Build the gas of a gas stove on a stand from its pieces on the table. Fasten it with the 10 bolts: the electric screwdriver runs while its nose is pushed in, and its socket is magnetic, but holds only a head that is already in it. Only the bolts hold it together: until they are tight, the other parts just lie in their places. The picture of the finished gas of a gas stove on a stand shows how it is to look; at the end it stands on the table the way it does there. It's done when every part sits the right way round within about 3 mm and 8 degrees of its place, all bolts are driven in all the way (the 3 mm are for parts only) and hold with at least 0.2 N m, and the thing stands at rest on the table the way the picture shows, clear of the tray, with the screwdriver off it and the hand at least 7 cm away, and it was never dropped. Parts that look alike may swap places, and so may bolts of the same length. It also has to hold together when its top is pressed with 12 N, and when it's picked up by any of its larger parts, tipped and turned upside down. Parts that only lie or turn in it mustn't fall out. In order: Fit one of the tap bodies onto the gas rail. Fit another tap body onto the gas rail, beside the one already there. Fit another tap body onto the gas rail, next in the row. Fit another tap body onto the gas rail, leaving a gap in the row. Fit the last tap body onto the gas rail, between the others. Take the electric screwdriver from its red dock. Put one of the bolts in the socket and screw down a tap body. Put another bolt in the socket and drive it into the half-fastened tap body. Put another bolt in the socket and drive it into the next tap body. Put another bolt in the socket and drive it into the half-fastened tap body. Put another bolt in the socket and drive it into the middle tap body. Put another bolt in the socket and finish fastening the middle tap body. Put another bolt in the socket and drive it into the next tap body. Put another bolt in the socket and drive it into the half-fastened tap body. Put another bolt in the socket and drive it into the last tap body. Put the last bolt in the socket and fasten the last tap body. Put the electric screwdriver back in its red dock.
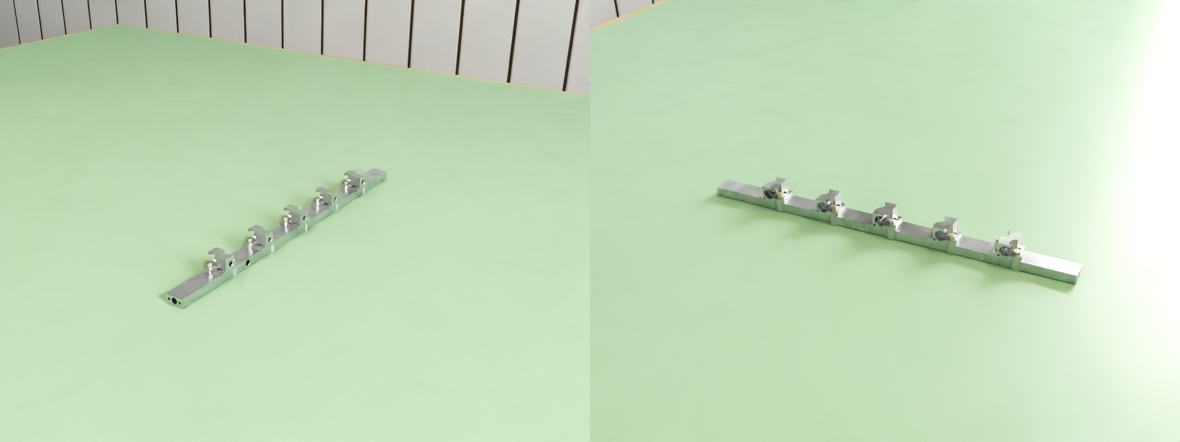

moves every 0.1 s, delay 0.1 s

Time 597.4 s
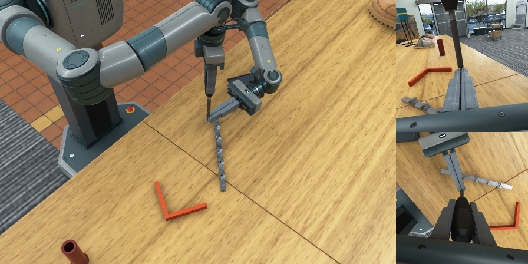C553 R508693437500600501511501401028e437638392 L508729437419510442442499581001e539698554

hold
hold
hold
hold
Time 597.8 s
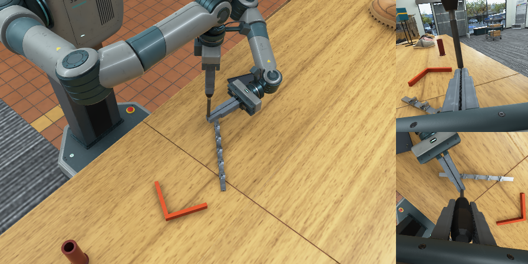C553 R508693437500600501498501400028e437638392 L508729437419510442442499581002e539698554

hold
Re502508500
hold
hold
L498498500499500500515
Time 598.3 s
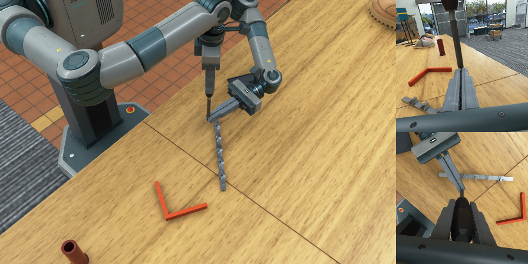C553 R508693437500600500498500400028e437639392 L508729437419510442442499581002e539698554

L498498500499500500509
hold
hold
hold
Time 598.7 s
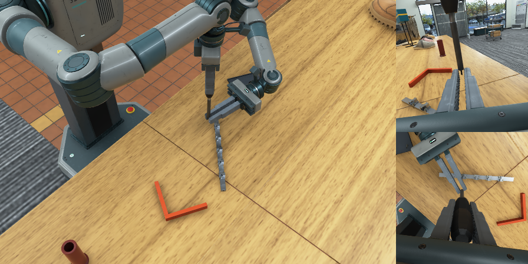C553 R508693437500600501498501400028e437640392 L508729437419510442442500581011e539698554

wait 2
L500500501
L502500502
L505502502502500498500
L509505500503501496500
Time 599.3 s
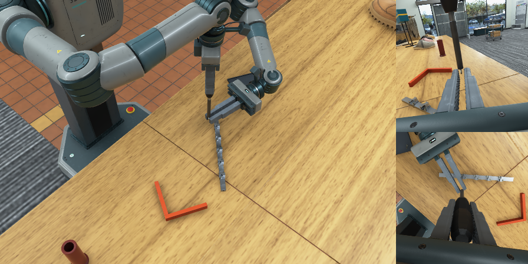C553 R508693437500600500498500400028e437640392 L508729437419510442442500582011e539698554

R500501502 L512510493506502491500
R502507505 L513514485509503487497
R507518510 L512519476512504482505
R512529515 L511522469514505478495e503466447
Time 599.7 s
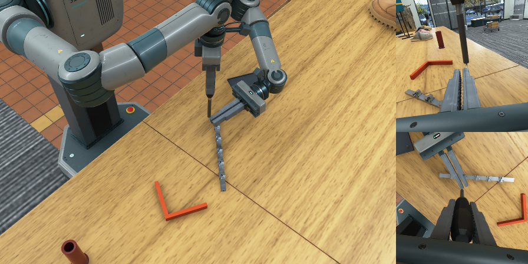C553 R509694438500600500498500400028e438640392 L512732435419520445444500583005e540695551

R515538519 L510523467514505477500
R517544522 L509523470513504479500
R514541520 L507521477510503483500
R510535516500500500500 L505520485507502488500
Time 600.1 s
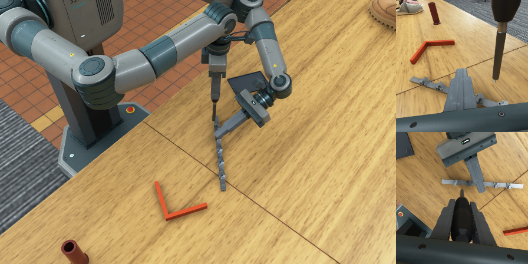C553 R514706443500600501498501400028e442646396 L516740425423544454448499586000e541686536

R505525509 L502517491
R502516505 L500513495
R500508501 L499508498
R499503500
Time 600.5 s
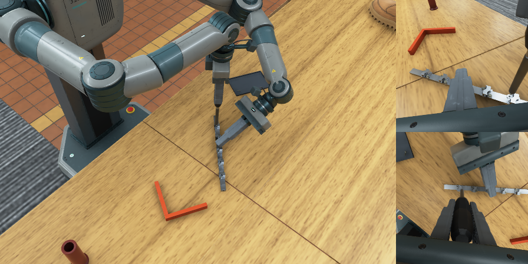C553 R516715446500600500498500400028e445652399 L517745422426552457449499586000e539684528

R498500500
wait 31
R498499500
R497500500
R496502500
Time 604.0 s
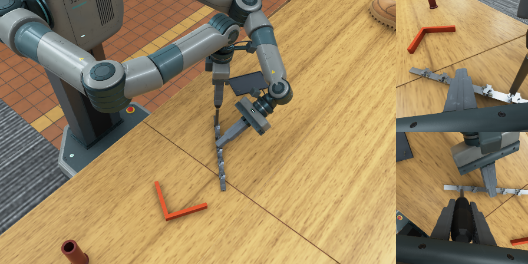C553 R516715446500600500498500400028e445653399 L517746422426552457449499586000e539685528

R496503500
R496503501
R497504501
hold
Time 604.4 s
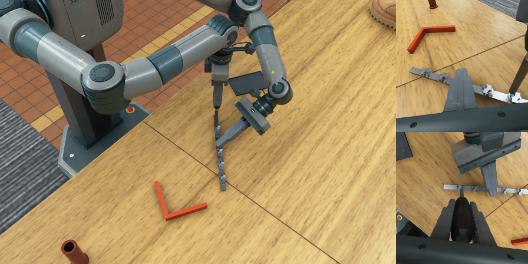C553 R515717446500600500498500400028e445653398 L517746422426552457449499586000e539685528

hold
hold
R499501500
hold
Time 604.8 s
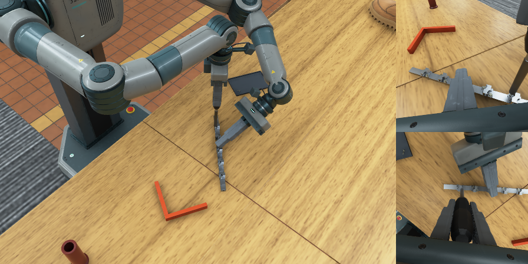C553 R515717446500600500498500400028e445654398 L517746422427552457449499586000e539685528

hold
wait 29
R501500500
R501499500
R500499502
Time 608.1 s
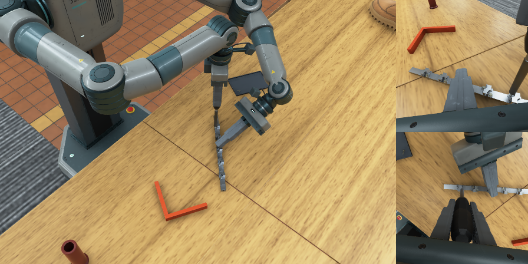C553 R515717446500600500498500400028e445654398 L517746422427552457449499586000e539685528

hold
R498499499
R498500497
R500500497
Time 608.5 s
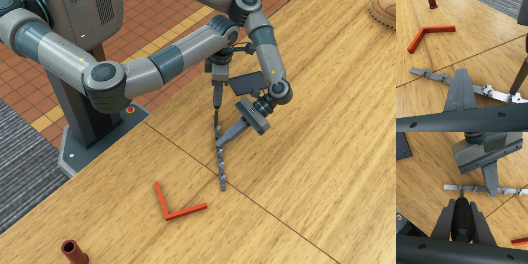C553 R515717446500600500498500400028e446653399 L517746422426552457449499586000e539685528

hold
hold
R498500501
hold
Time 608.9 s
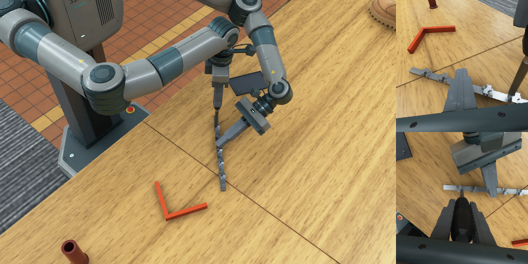C553 R516717446500600501498501400028e445654398 L517746422426552457449499586000e539685528

hold
hold
hold
hold
hold
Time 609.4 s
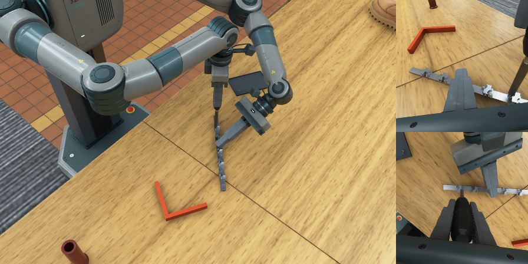C553 R515718446500600501498501400028e445654398 L517746422426552457449499586000e539685528

hold
R499499500
R499501501
R499504501
R499506501
R499507500
R499507500
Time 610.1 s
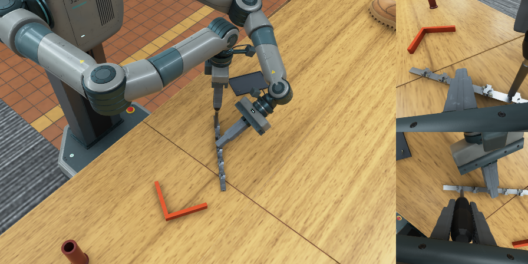C553 R516719446500600500498500400028e445655398 L517746422426552457449499586000e539685528

hold
hold
R499505500
hold
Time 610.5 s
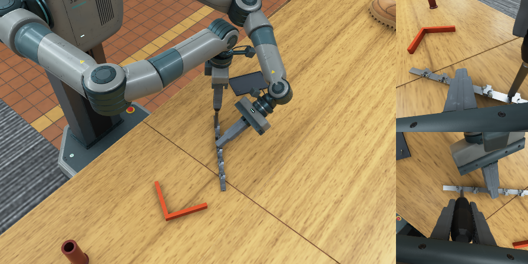C553 R516720446500600500498500400028e445655399 L517746422427553457449500586000e539685528

hold
R498504499
hold
L500501500
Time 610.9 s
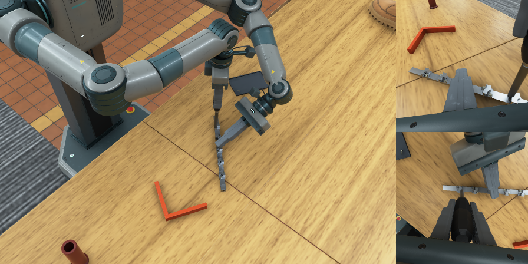C553 R516720446500600500498500400028e446655399 L517746422427553457449499586000e539685528

L501503500
R499503500 L501504500
L500504500
L499504500
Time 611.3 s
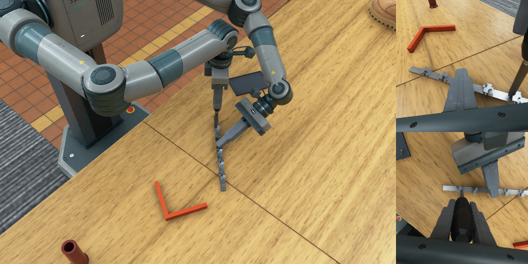C553 R516720446500600501498501400028e445655398 L517747422427552457449499586000e539685527

L499504501
L499503500
R499504500 L500503500
L500504500
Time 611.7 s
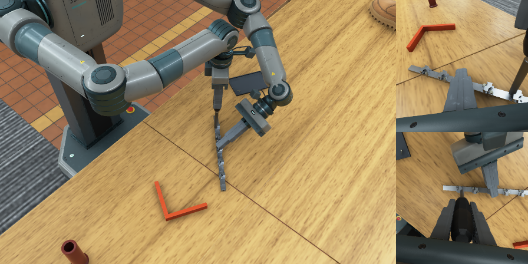C553 R516720446500600500498500400028e445655398 L517748422426552457449500586000e538686527

L500505501
L499506501
R498504500 L499507501
hold
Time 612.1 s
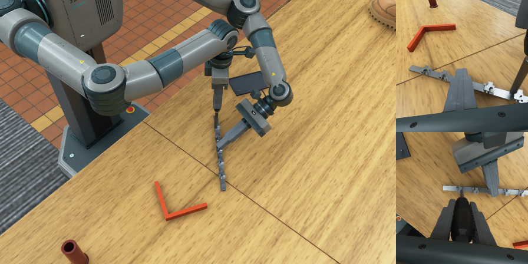C553 R516720446500600500498500400028e446655399 L517748422426552457449500586000e538686527

hold
hold
hold
R499504500
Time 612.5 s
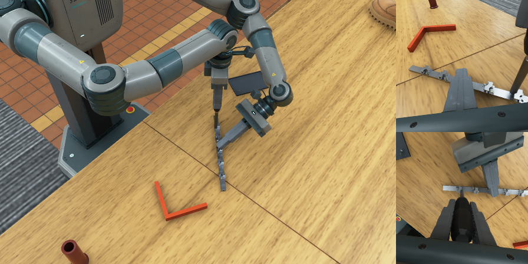C553 R515720446500600500498500400028e445656398 L517748422426551457449500586000e538687526

hold
hold
R499503500
hold
